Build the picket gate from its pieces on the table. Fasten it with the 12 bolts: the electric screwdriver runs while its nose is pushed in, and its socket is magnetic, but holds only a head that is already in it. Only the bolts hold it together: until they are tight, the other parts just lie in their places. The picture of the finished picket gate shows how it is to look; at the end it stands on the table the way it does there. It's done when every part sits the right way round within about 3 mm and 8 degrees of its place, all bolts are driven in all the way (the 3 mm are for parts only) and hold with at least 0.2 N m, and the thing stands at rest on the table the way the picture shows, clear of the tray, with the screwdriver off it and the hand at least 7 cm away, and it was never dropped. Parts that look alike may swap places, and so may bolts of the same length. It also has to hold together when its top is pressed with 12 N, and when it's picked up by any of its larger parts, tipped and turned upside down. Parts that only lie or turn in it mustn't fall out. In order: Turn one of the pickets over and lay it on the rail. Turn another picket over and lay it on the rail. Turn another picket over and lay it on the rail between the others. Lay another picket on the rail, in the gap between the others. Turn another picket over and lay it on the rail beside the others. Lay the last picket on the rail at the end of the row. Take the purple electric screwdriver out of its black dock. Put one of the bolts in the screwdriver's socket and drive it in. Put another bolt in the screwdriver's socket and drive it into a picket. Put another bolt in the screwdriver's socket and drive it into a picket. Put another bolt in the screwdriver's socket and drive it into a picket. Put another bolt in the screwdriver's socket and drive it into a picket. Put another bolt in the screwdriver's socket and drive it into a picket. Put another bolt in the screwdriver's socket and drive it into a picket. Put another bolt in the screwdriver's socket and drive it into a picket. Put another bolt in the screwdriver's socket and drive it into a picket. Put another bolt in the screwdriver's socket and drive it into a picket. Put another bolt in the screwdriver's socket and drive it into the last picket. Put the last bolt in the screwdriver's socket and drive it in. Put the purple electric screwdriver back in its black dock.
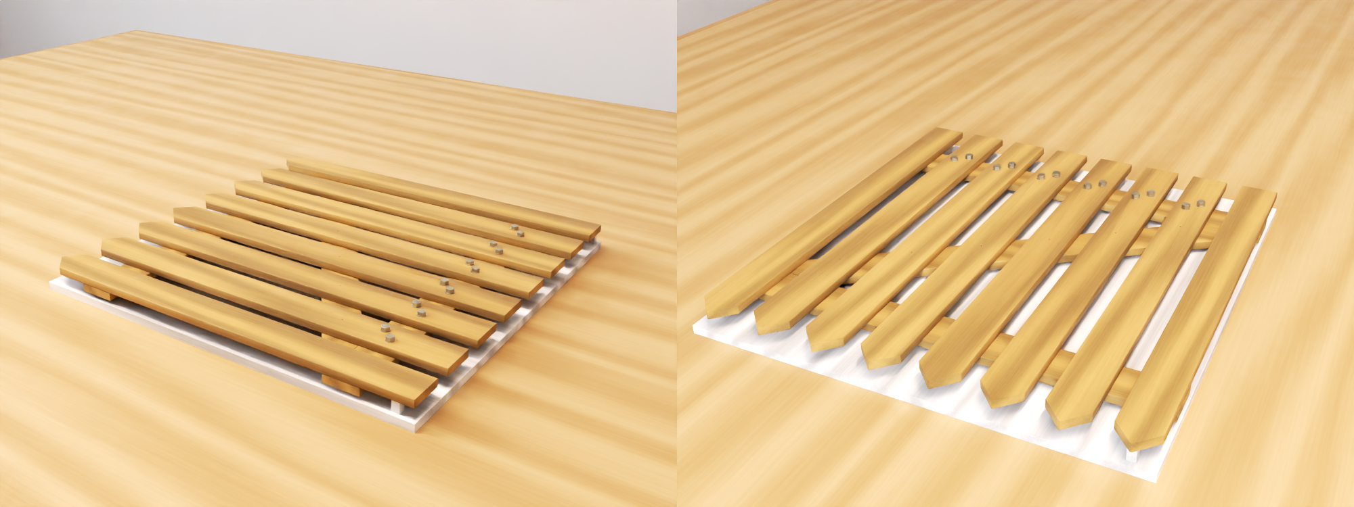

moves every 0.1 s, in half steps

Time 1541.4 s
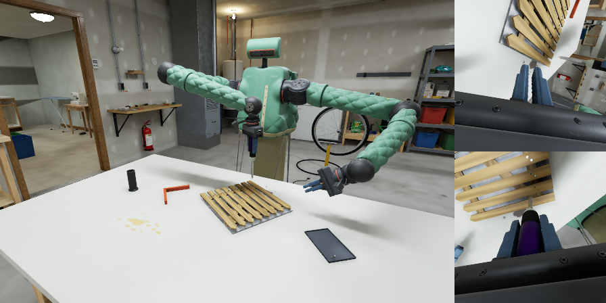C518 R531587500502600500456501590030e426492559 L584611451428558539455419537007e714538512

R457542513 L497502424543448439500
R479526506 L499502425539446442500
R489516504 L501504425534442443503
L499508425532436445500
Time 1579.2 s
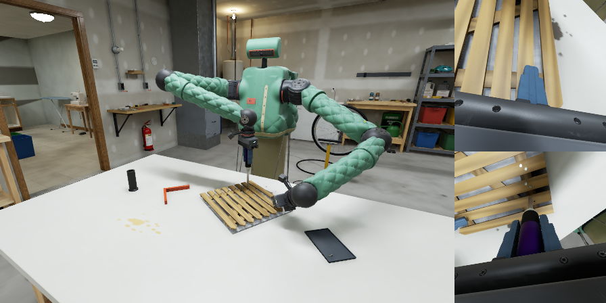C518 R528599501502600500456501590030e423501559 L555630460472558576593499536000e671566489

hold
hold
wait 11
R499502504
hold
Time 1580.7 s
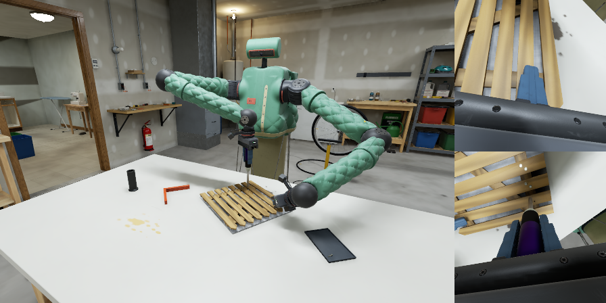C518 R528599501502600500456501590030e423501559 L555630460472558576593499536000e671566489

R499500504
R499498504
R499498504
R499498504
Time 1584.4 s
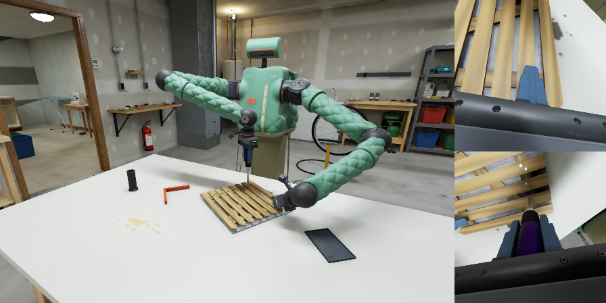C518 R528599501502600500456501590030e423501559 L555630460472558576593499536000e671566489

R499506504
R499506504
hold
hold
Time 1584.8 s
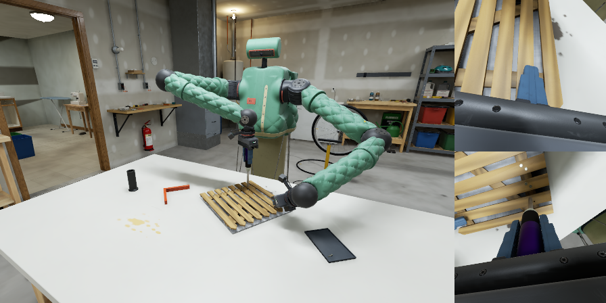C518 R528599501502600500455501589030e423501559 L555630460472558576593499536000e671566489

R499504504
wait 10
R499502504
R499500504
R499498504
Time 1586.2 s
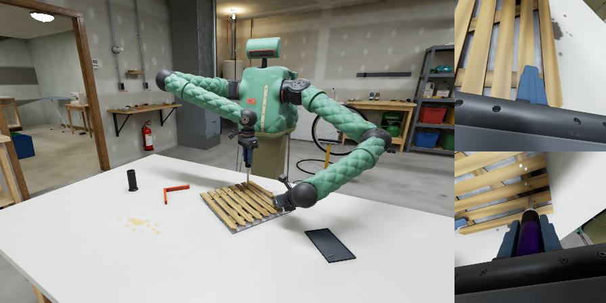C518 R528599501502600500456501590030e423501559 L555630460472558576593499536000e671566489

R499498504
R499498504
R499496504
hold
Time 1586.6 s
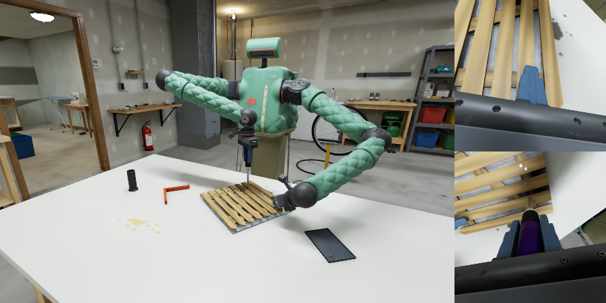C518 R528599501502600500456501590030e423501559 L555630460472558576593499536000e671566489

hold
hold
hold
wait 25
R499498504502498500500
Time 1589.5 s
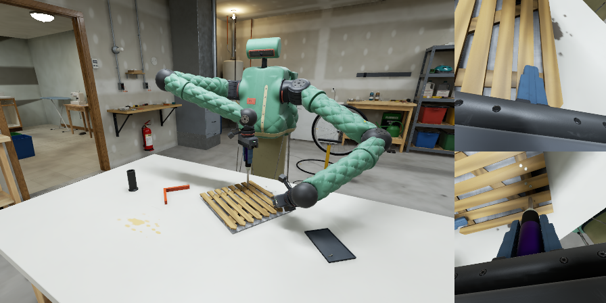C518 R528599501502600500456501590030e423501559 L555630460472558576593499536000e671566489

hold
R499496504500496500500
R499494504
R499492504502496500500
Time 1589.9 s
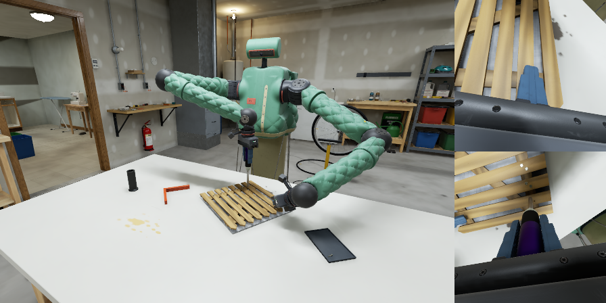C518 R528599501502600500454501589030e423501560 L555630460472558576593499536000e671566489

R499488504
R499486504502498500500
R499486504
R500490502
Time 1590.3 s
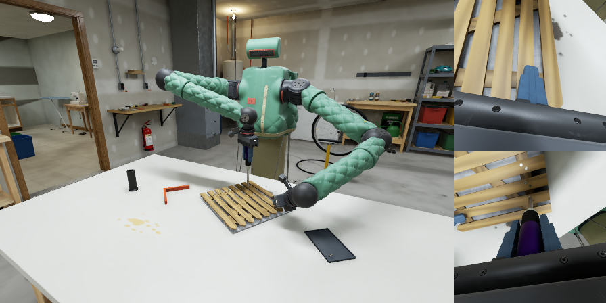C518 R528597501502600501452500588030e423500560 L555630460472558576593499536000e671566489

hold
hold
hold
R500496502
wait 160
R500494502 L499498504
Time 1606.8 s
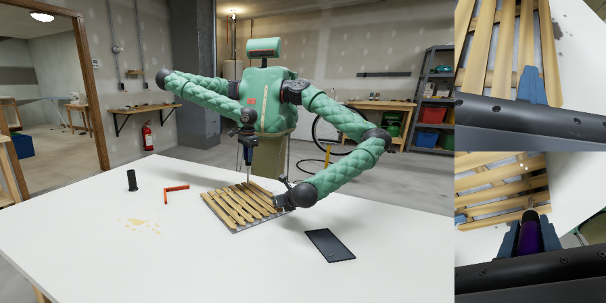C518 R528597501502600501452500588030e423500560 L555630460472558576593499536000e671566489

R500488502 L499494504
R506478501 L499486504500500498500
R520466499 L500474502501500496500
R538454494498500500500e530484479 L502466498499494492500
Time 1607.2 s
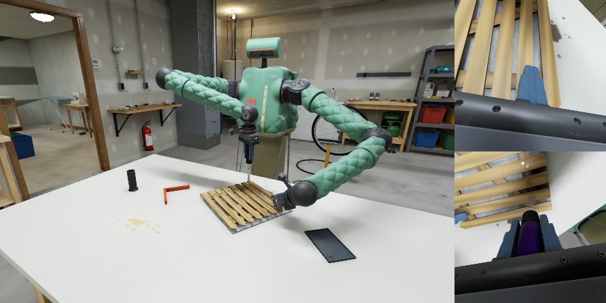C518 R530593501502600501452500588030e424498559 L555627460473558577593497536000e671565489

R554446491 L506464491501484480500
R569440488 L509468481504474466500
R578440485500502500500 L511474470504462452500e489470484
R584442482 L515480462506450440500
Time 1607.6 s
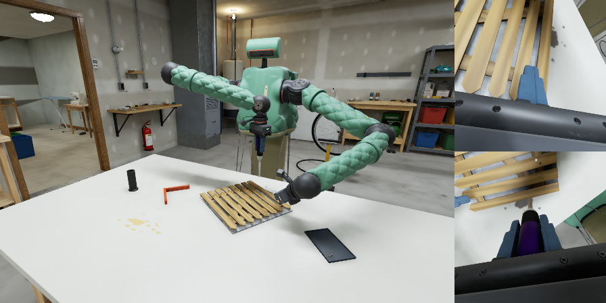C518 R542583498502600501452500588030e434492553 L556622457473562574585480548000e673560488

R588448485500502498500e575484456 L515484458507444436500
R590454485 L515488458505442436500
R590462483498502500500 L515488458505440438500
R590470485498502500500 L517488458505436438500
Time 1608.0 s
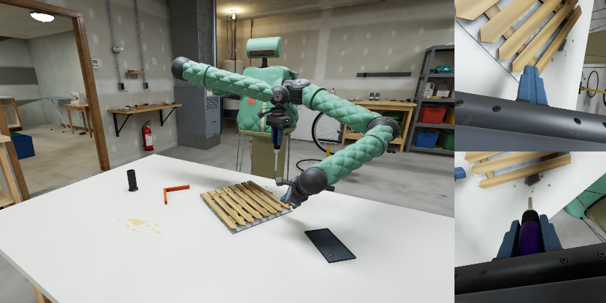C518 R561574494502600501454500589030e450487544 L559620448475571566542446573000e673552485

R577484487500502500500 L518488456504434440500
R561496490 L516490456502432441500
R541504495 L516492454502430443500
R520506499 L518492456501430447500e482476487
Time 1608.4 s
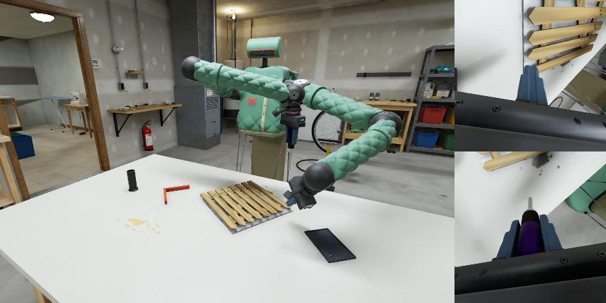C518 R577572491502600501455500589030e462488539 L563618436478580556470440574000e673546484

L518494456501428447500
R500498502 L518494456499426449500
L518498456498426453500
L520500455497424457511
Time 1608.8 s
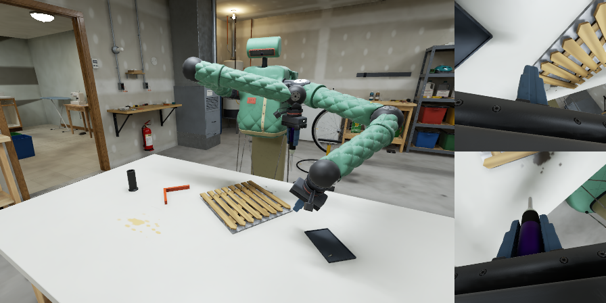C518 R578573491502600501455500589030e463489538 L567618426482588545418462542000e672540482

L518500454497424459500
R499496504 L518500456497422461500
R499496504 L515500458496420463500e476488486
L518502456494418464500
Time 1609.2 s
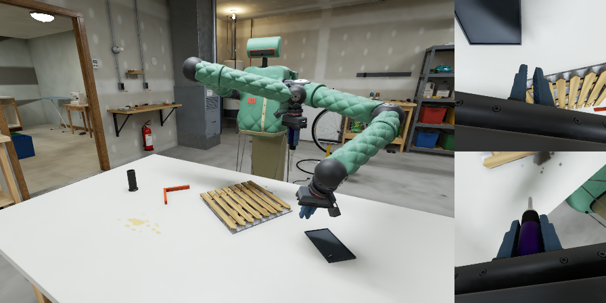C518 R578573491502600501455500589030e463489538 L571619417485592535401486496011e671537481

L518504454494418466500
L518504454493416468500
L518506454491416472500
L518506456490414474500
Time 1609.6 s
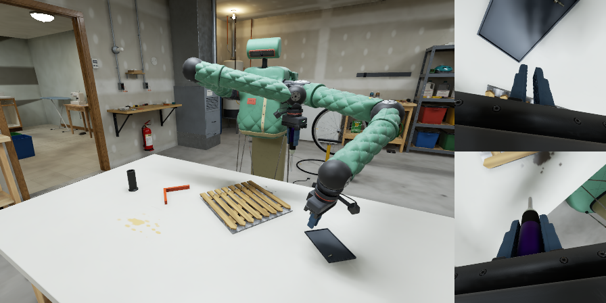C518 R578573491502600501455500589030e463489538 L576621407490597524421507440011e670534480

L518508456490414478500
L518510456489414480500e470500489
L518510456487414481500
L515510458486416485500
